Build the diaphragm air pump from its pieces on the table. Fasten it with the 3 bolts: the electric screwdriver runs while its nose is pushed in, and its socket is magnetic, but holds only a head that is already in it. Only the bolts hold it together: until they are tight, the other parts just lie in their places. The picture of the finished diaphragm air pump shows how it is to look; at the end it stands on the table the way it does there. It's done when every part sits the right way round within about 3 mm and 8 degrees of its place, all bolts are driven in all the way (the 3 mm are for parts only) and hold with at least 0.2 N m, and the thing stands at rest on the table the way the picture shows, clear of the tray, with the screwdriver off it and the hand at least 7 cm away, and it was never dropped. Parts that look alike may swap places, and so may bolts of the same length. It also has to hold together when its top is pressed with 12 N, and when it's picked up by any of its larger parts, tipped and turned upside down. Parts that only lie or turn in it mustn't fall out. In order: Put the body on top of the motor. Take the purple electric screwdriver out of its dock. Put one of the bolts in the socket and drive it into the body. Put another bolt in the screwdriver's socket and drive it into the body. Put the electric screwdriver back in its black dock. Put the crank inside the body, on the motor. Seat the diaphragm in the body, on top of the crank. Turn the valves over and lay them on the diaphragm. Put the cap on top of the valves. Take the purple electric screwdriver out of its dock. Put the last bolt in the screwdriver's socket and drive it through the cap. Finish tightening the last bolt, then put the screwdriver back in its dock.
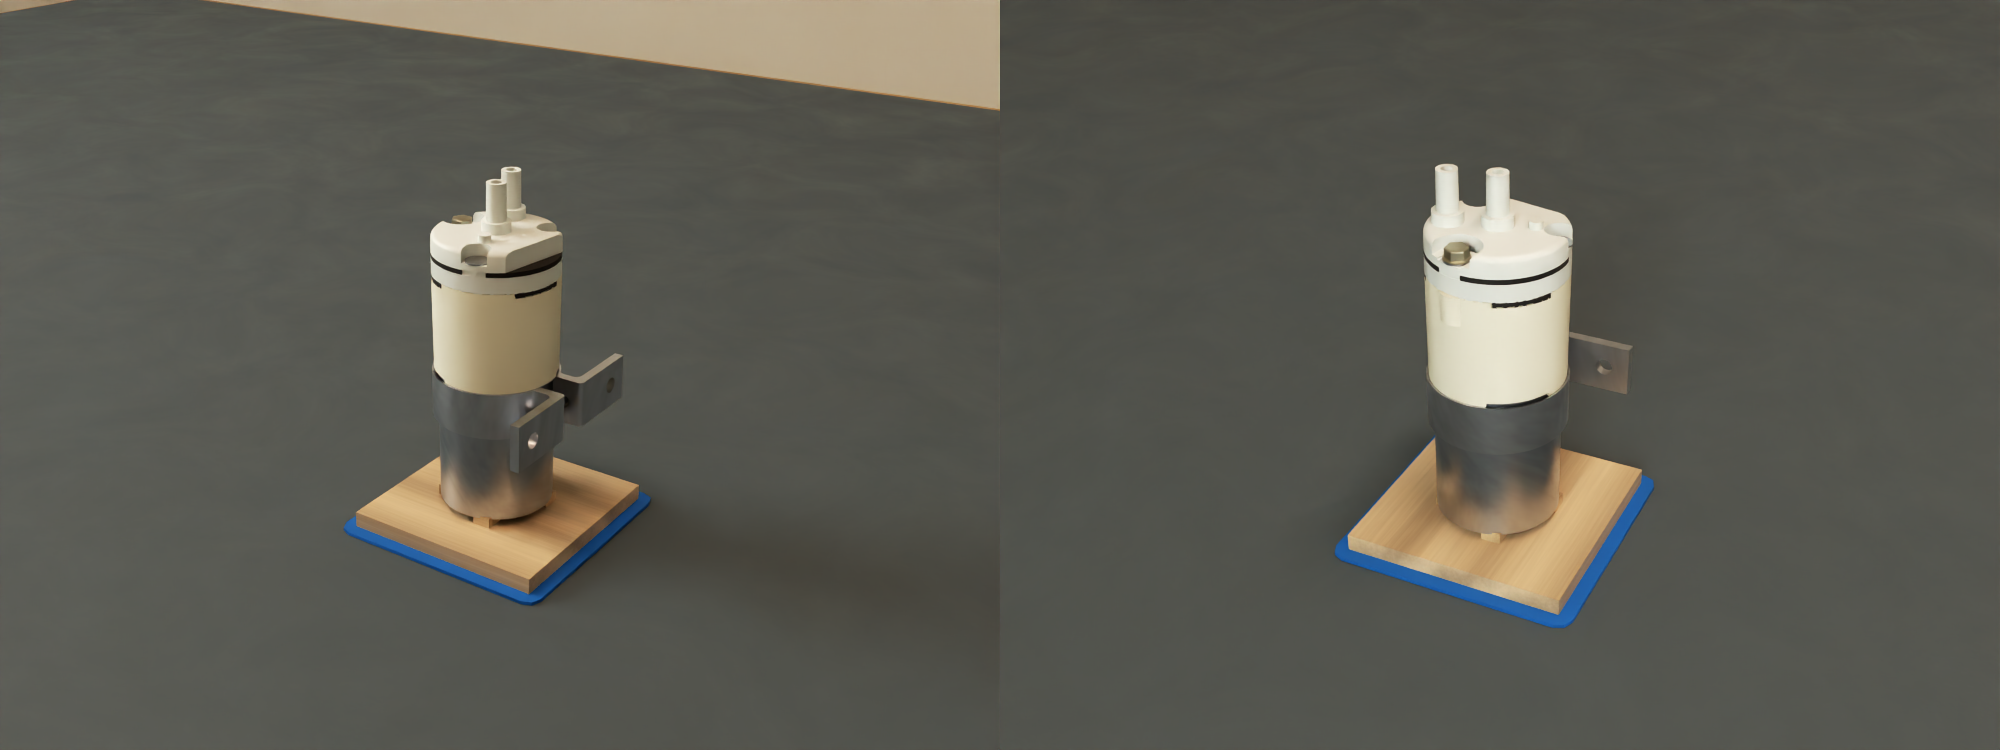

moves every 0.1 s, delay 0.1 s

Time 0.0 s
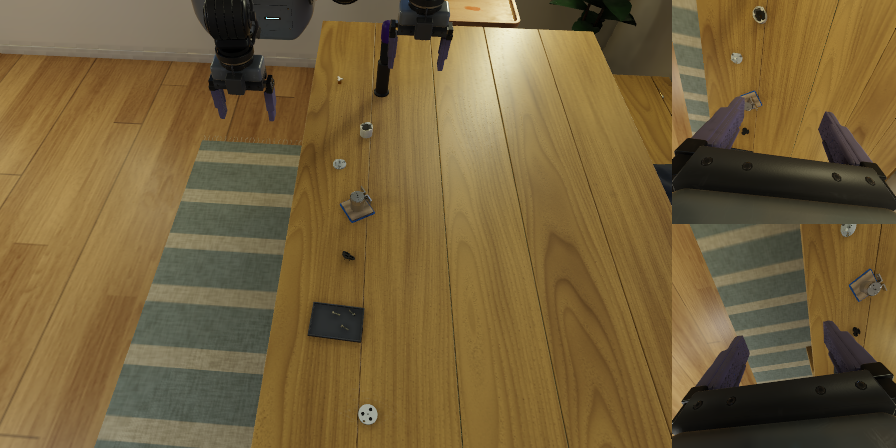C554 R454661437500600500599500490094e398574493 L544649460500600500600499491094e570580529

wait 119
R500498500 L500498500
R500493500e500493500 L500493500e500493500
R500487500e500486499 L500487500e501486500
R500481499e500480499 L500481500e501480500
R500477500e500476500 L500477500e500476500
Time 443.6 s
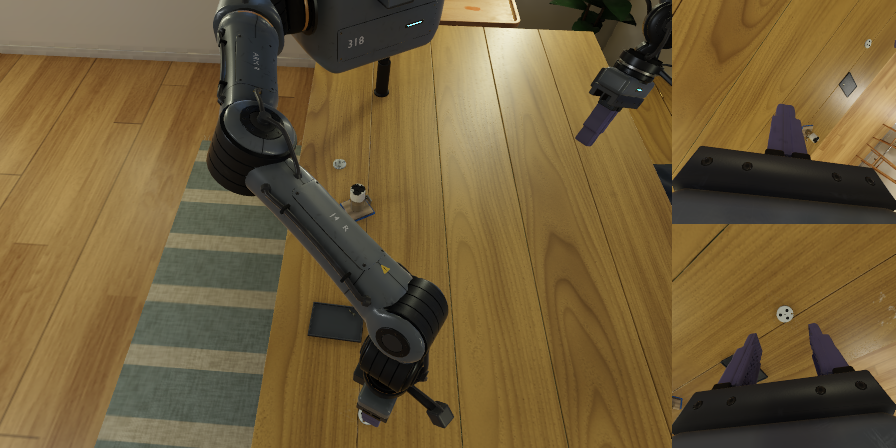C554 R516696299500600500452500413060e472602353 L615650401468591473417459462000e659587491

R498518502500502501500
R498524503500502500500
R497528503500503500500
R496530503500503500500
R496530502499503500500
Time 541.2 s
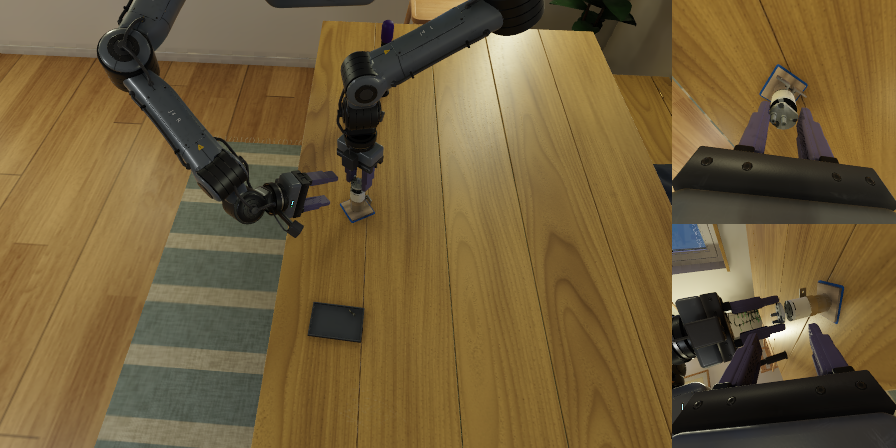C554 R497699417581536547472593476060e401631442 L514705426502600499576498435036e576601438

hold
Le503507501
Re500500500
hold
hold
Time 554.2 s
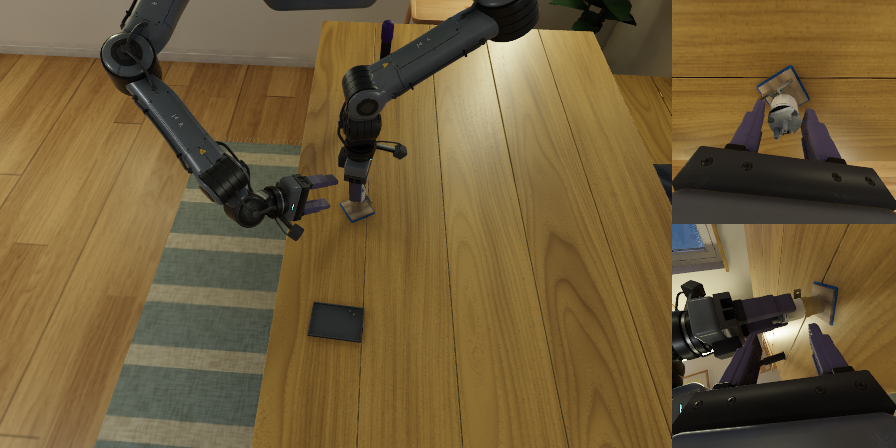C554 R497702417581536547472593476060e402633442 L514712425500600500473500404045e574603438

L500500500500500500497
hold
L500500500500500500497
hold
L500500500500500500497
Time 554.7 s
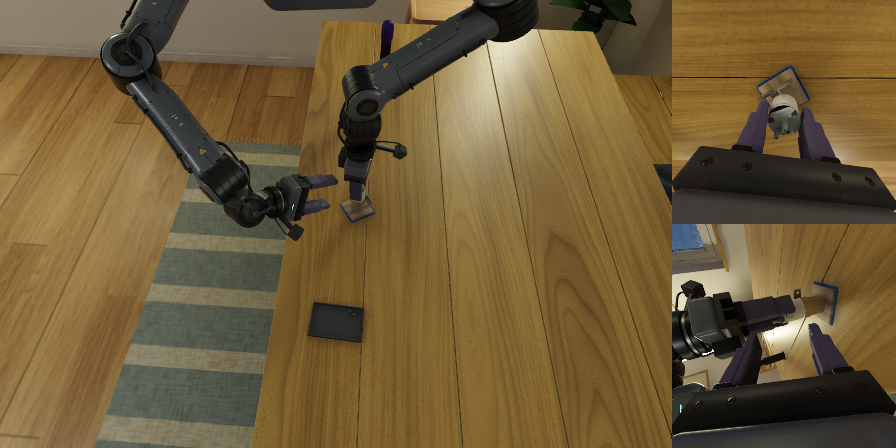C554 R497702417581536547472593476060e402633442 L514712425500600500473500404039e574603438

hold
L500500500500500500497
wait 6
L500500500500500500512
hold
hold
hold
hold
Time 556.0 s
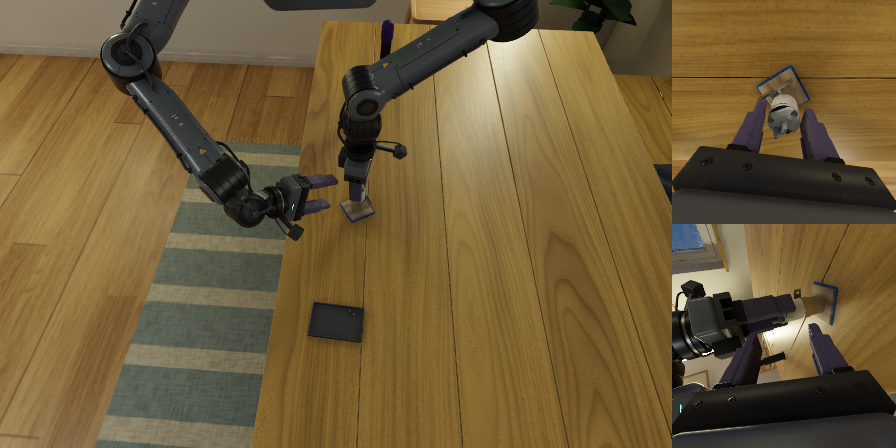C554 R497702417581536547472593476060e402633442 L514712425500600500473500404048e574603438

hold
L500499500
L500493500
L500485500
L500480500
L500479500
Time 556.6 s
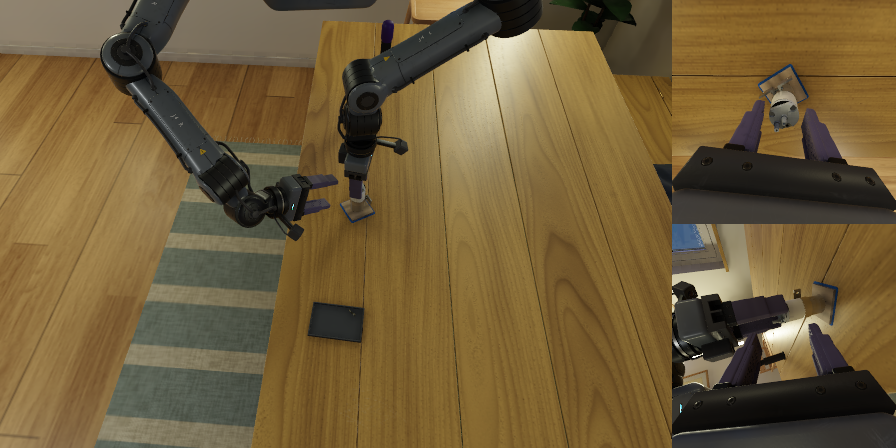C554 R497702417581536547472593476060e402633442 L514707425500600500473500404048e575601438

L500480500
L500481500
L500487500
hold
hold
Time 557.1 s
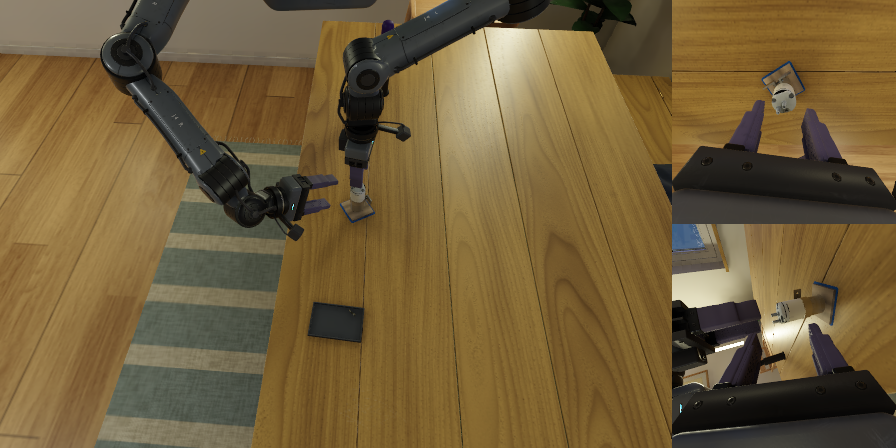C554 R497702417581536547472593476060e402633442 L514698425500600500473500404048e577595439

hold
hold
L500500500
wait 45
R499498500 L500498500
R497492499 L499493500
R494483497 L499487500
R488473496499501502500 L500481500
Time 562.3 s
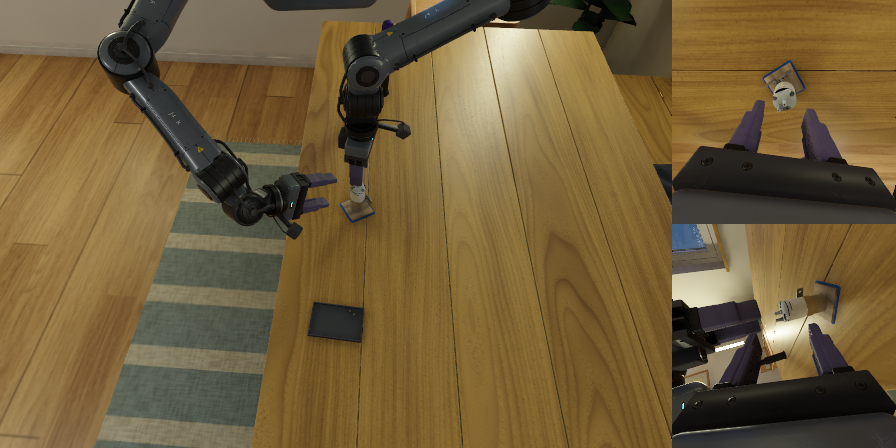C554 R496699417581536547472593476060e401632442 L513696425500600500473500404048e577595439

R481466495499503505500 L501478500
R472463496497506511500 L500478500
R465465499495508516500 L500478500
R460466501495510518500 L500476500e502482505
R459467502494511518500 L501475500e500475506
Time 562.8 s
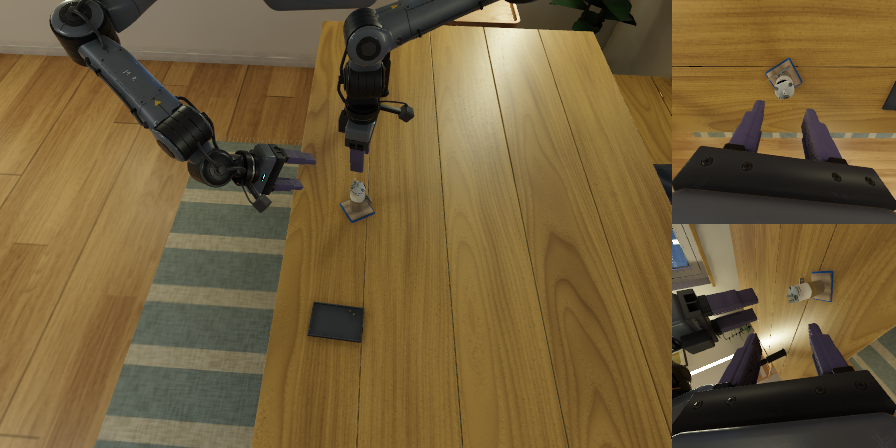C554 R482681415576554536452584475060e384620447 L514684425500600500473500404048e579588441

R458469501494512518500 L501476500e499474507
R459469498494512517500 L500477499
R459468497494512517500 L499477500
R459466497493513517500 L498475500e500483506
R458467499492514516500 L499475500e499477509
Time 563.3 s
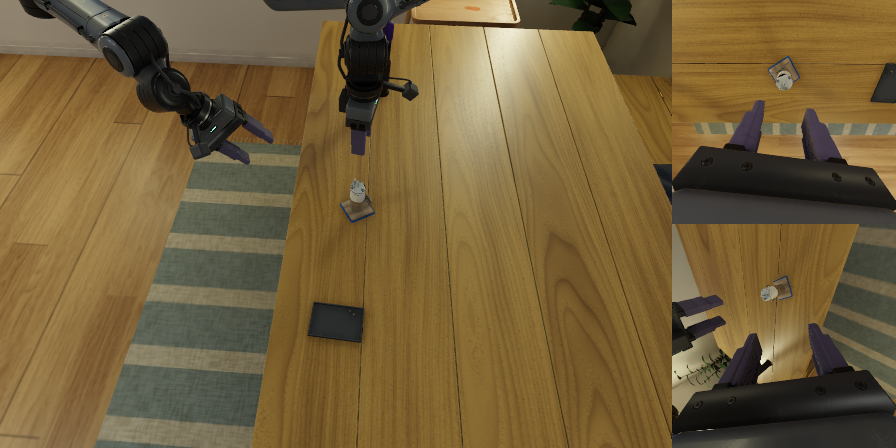C554 R459663415559580510422560481060e367604461 L513670425500600500473500404048e580577445

R459470501493513515500 L500477501e498475510
R467475500495510512500 L500482501
R478482499496507508500 L500488500
R489492500498503504500 L501494500
L500498500
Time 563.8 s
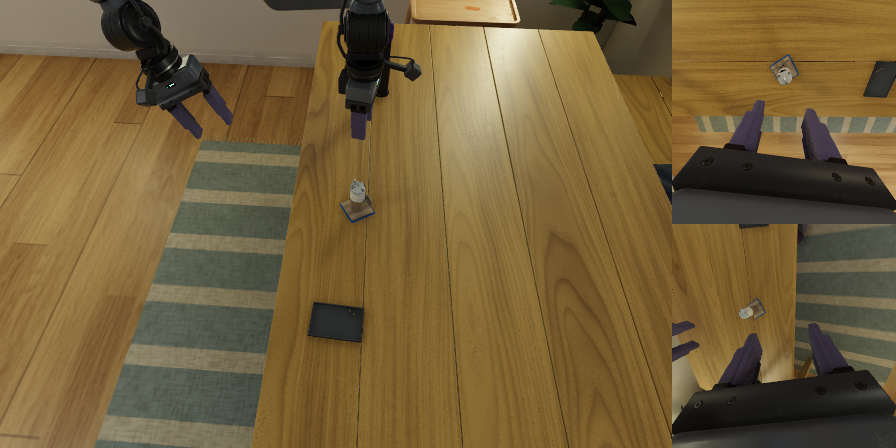C554 R441649415541591491409540493060e360595472 L513661425500600500473500404048e579567448

hold
hold
B500500501
B499499505
B498497512
B496496520
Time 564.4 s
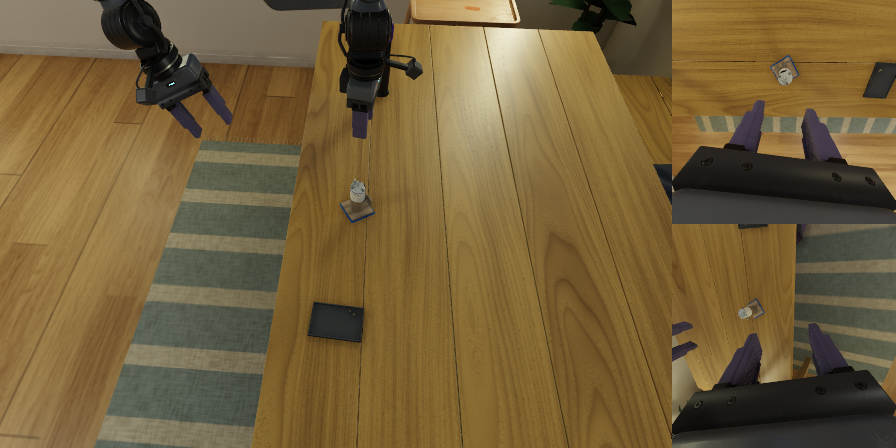C554 R442649415541591491409540492060e360595472 L514660426500600500474500403048e580567449

B495494527
B494493534
B492491541
B491490548
B490488554
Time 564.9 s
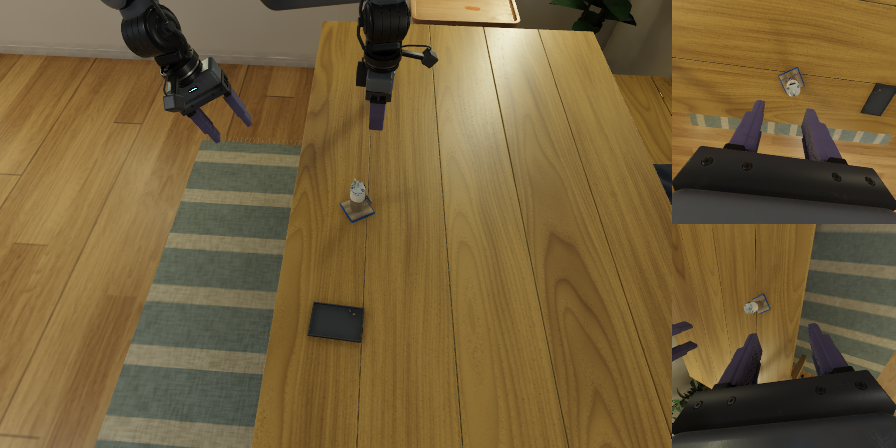C554 R453649412541591497411540480060e363595460 L523660433500600500487500401048e584567462

B490487560
B489486564
B488485569
B487484573
B487483576
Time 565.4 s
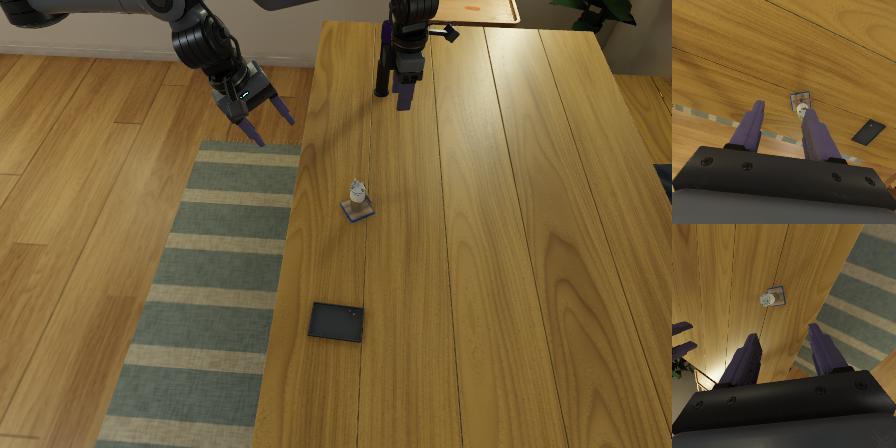C554 R474649411541591507418540459060e375595436 L537660448500600500511500401048e590567491

B486482578
B486482580
B486482581
B486482582
B486482581
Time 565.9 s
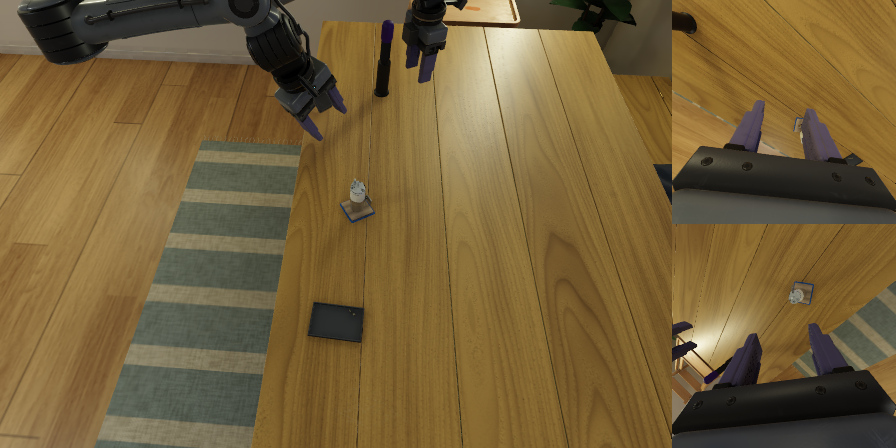C554 R500649418537591519435540436060e398595412 L549660472500600500541500409048e586567528

B486482580
B486483579
B487483577
B488484573
B488485569
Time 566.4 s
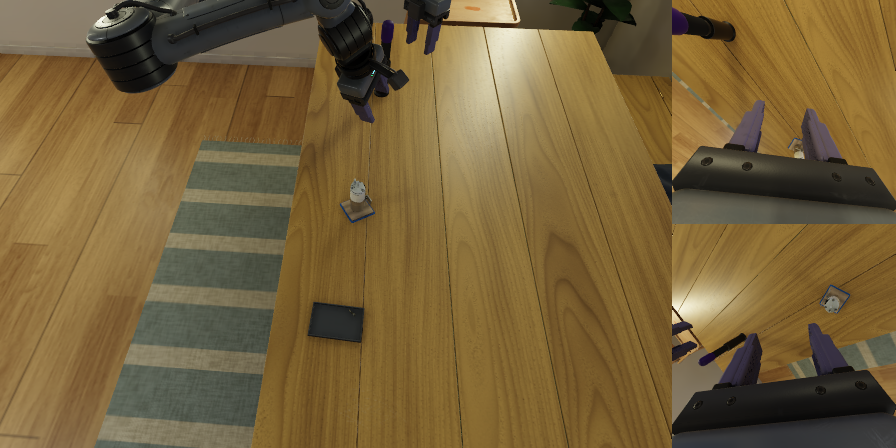C554 R522649431529591529457540419060e428595395 L553660498500600500567500425048e571567563

B488486565
B489487560
B490488554
B491489548
B493491542
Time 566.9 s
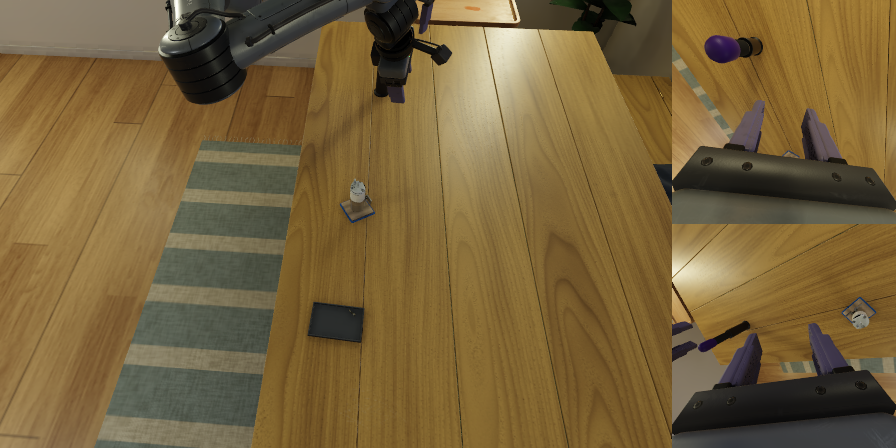C554 R536649446522591535477540411060e454595388 L550660518500600500582500443048e552567586

B494493536
B495494529
B496495521
B497497513
B499499506
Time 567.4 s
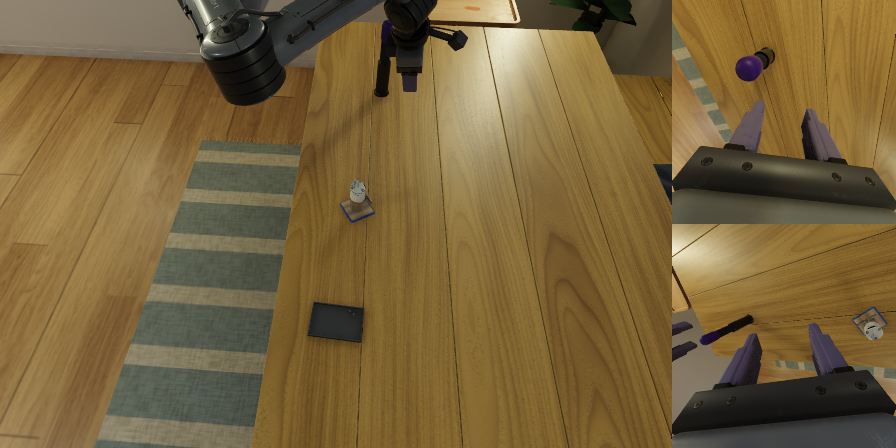C554 R542649454518591538487540409060e468595387 L547660527500600500588500453048e540567596

hold
hold
hold
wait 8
L500499500500500500504
L499492501500499500500
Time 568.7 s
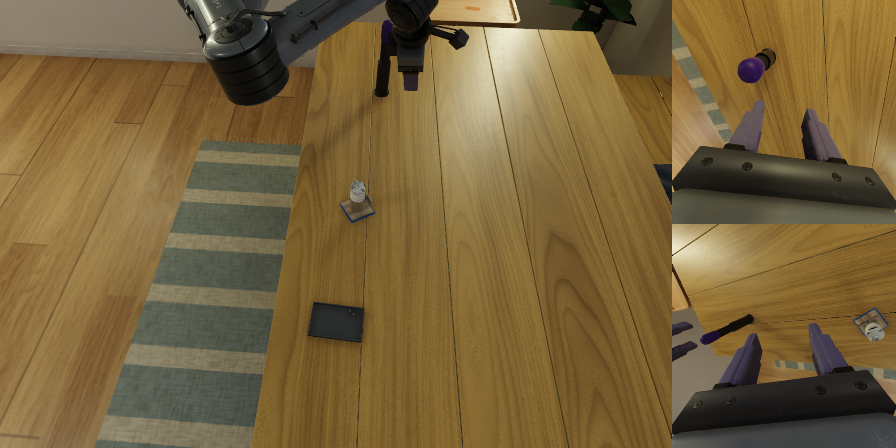C554 R542649455517591538488540409060e469595387 L547660528500600500588500453048e539567597

L498485503500497500500e492486504
L494487511500491500500e489483510
L488493519500484500500
L485501525500479500500
L485508526500477500500
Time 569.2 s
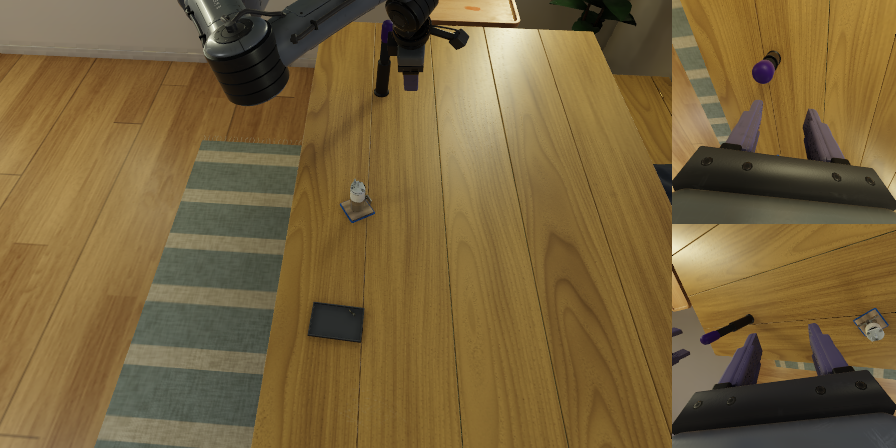C554 R542649455517591538488540409060e469595387 L544655532500600500594500466052e535562602

L489517518500483500500e501509517
L494523507500492500500
L497521502500497500500
L498516500
L499509500
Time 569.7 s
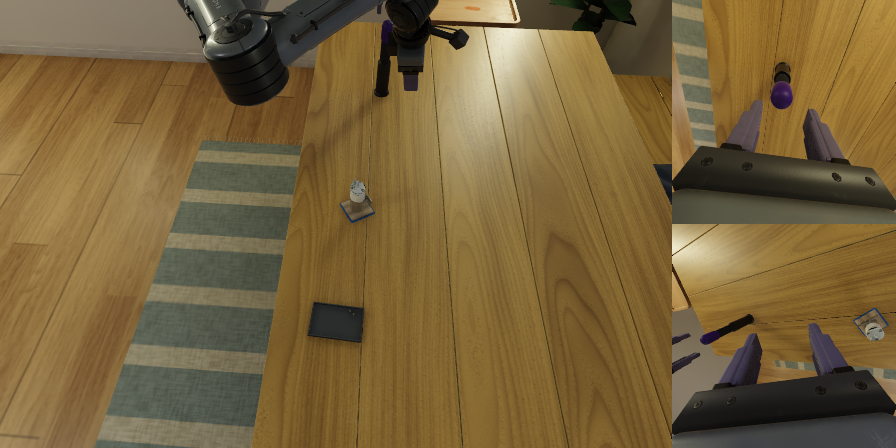C554 R542649455517591538488540409060e469595387 L539664540501600500600499491052e537568609

hold
hold
hold
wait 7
L500504500
L499511502
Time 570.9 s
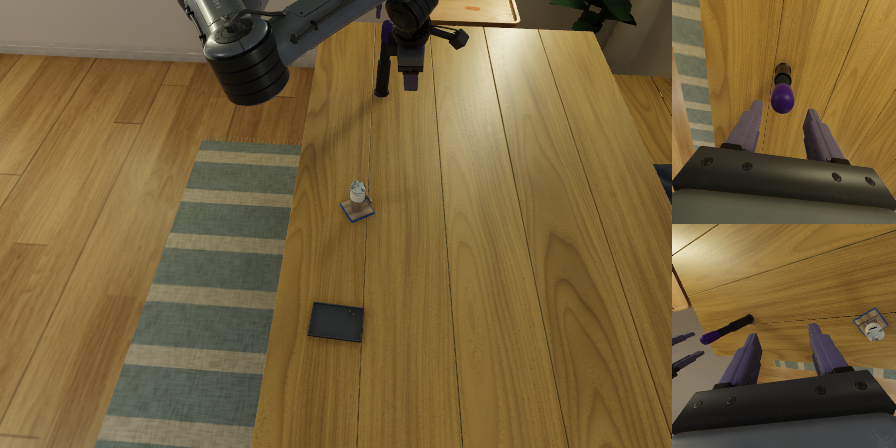C554 R542649455517591538488540409060e469595387 L539667540501600500600499491052e538569608

L498519503
L499527503
L500531502e508516496
L501531501
L501528501
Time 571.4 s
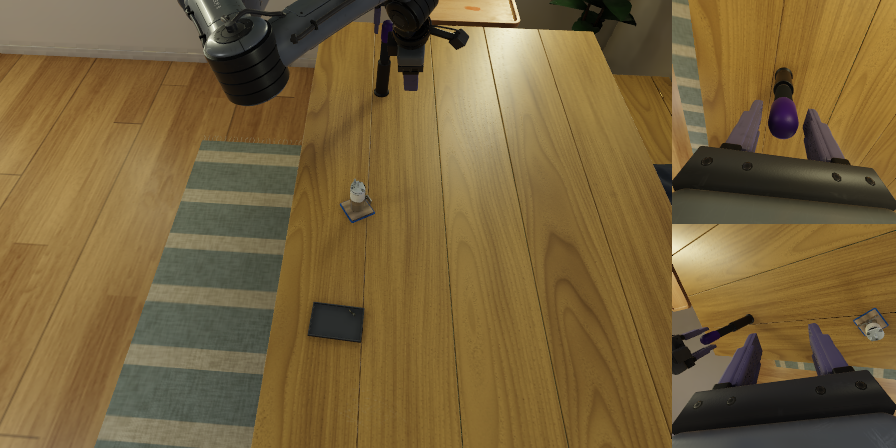C554 R542649455517591538488540409060e469595387 L539680541501600500600499491052e541576607

L499523500
L499517500
L500512500
L500507500
hold
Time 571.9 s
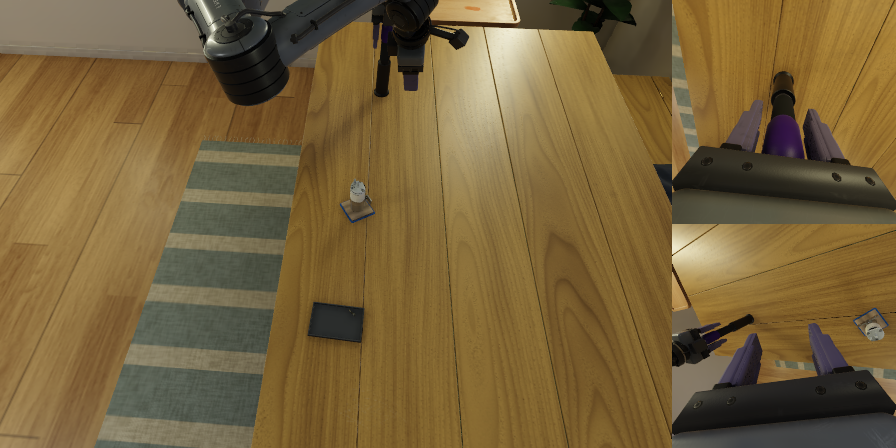C554 R542649455517591538488540409060e469595387 L539690542501600500600499491052e544583605

hold
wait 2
L500500500500500501460
L500500500500500501460
L500500500500500500460
hold
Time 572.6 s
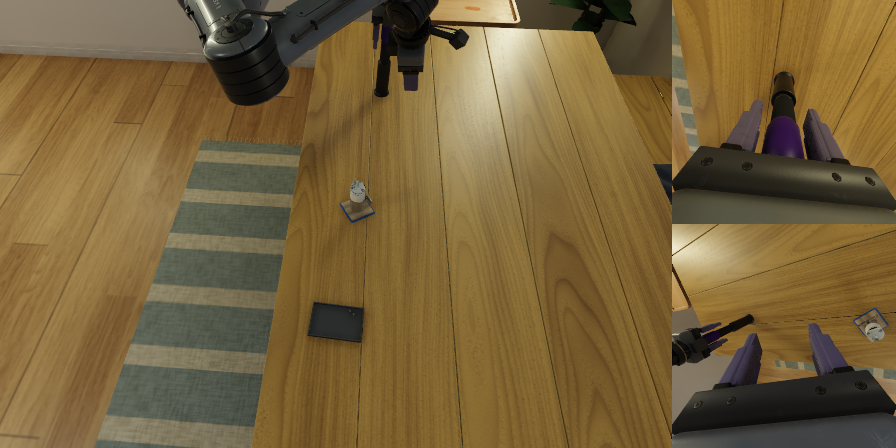C554 R542649455517591538488540409060e469595387 L539690542500600500600500491052e544584605

L500500500500500500460
L500500500500500500490
L500500500500500500490
L500500500500500500490
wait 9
L500497500
L500490500e497490502
L499480500
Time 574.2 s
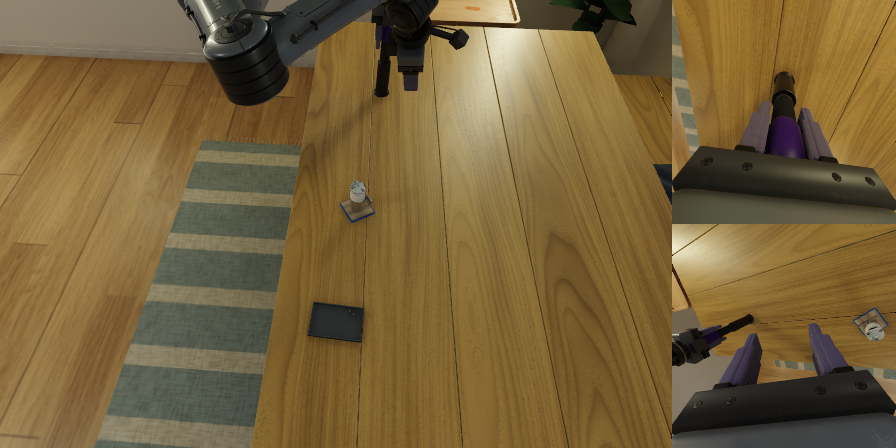C554 R542649455517591538488540409060e469595387 L539690542500600500600500491035e544584605

L499469500
L499462500
L499460501
L498461500500500500500e488476508
L500462500
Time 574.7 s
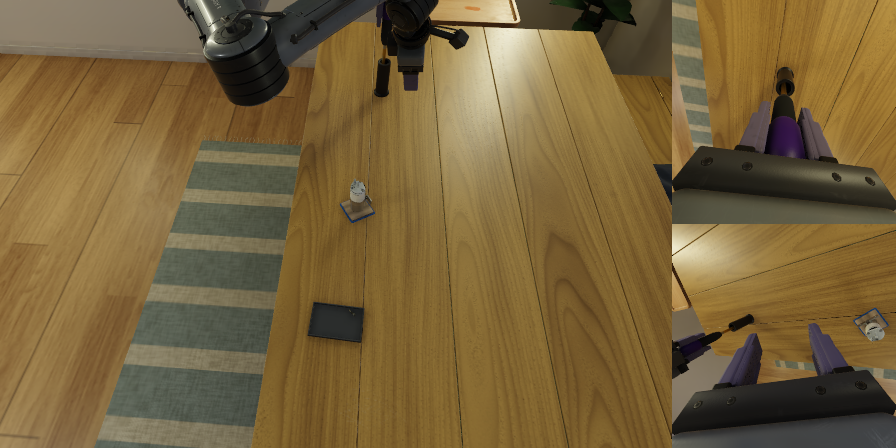C554 R542649455517591538488540409060e469595387 L538671542500600500600500491035e539573609

L501466500
L501473500
L501481499
L500490499
L500497500
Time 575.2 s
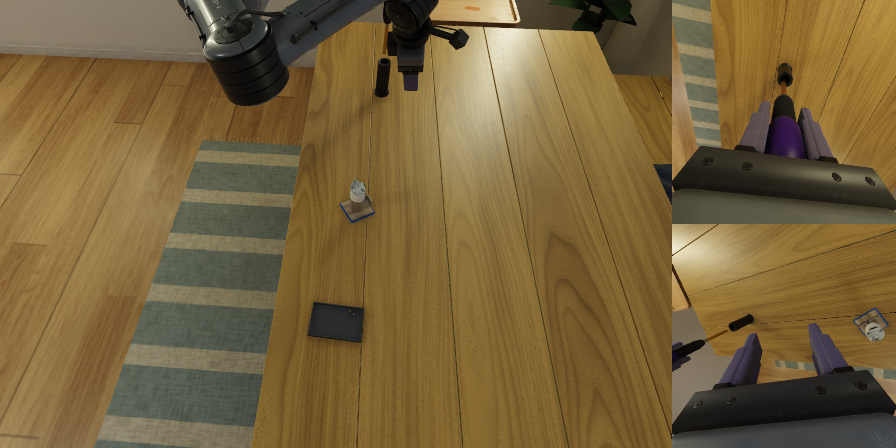C554 R542649455517591538488540409060e469595387 L538657542500600500600500491035e534565612

hold
hold
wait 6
B500498499
B499489493
B498475484
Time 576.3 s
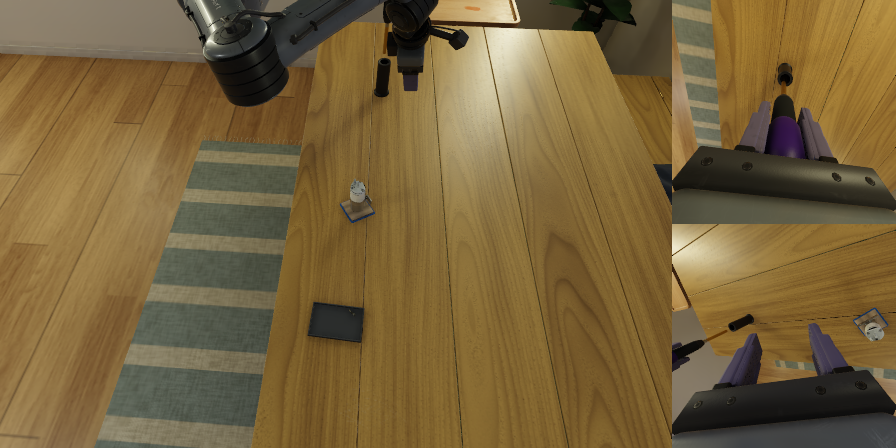C554 R542649454518591538488540409060e469595387 L538657541500600500600500491035e534564612

B496462475
B494451469
B493445465
B493442464
B494444465
